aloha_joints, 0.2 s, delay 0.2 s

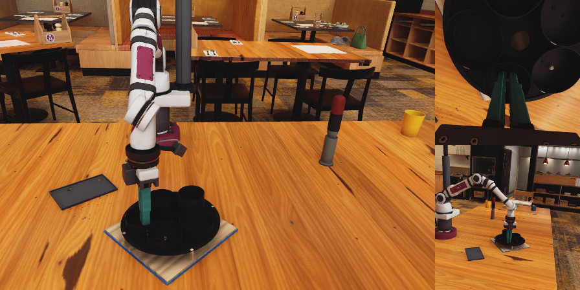R joints 0 53 77 -18 57 56, 497 -5 45, 3 -3 -100, 94 35 1, 5. Camera 1101 59 519, -89 13 -44, 13 99 4
[-0.005, 0.930, 1.339, -0.309, 0.999, 0.981, 0.06]

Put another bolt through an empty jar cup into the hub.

[-0.014, 0.962, 1.282, -0.345, 1.054, 1.700, 0.00]
